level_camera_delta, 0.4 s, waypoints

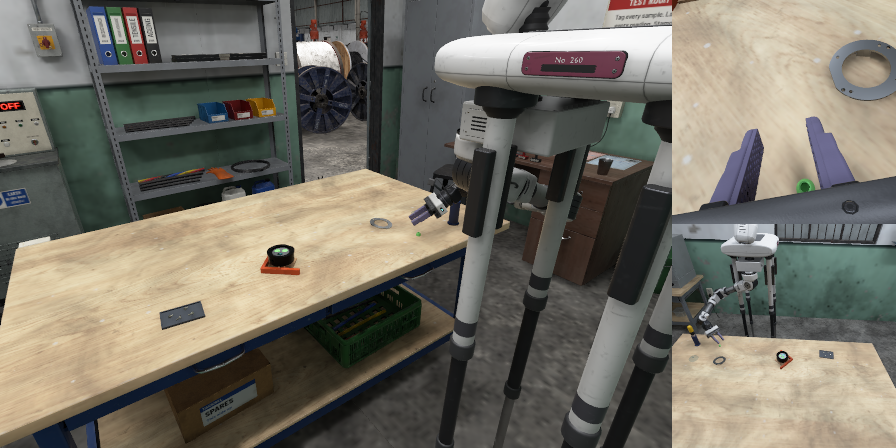R 284 606 1332, -82 58 -3, -4 0 100, 38. Base. Camera 678, -1 42 91, 100 2 0

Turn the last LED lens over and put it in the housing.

R525527508500515511500 B500500500
